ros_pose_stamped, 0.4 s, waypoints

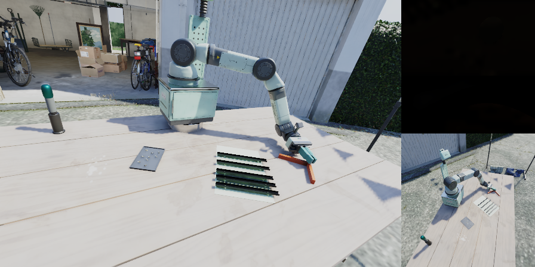R 522 364 45, 95 -26 -17, 26 97 0, 5. Camera 861 -373 451, -77 43 -47, 43 90 11
pose: {position: {x: 0.5220, y: 0.3643, z: 0.0449}, orientation: {x: 0.101, y: 0.758, z: -0.084, w: 0.639}}
gripper: {position: 0.0054}

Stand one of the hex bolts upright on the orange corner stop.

pose: {position: {x: 0.5220, y: 0.3645, z: 0.0450}, orientation: {x: 0.101, y: 0.758, z: -0.084, w: 0.639}}
gripper: {position: 0.0204}
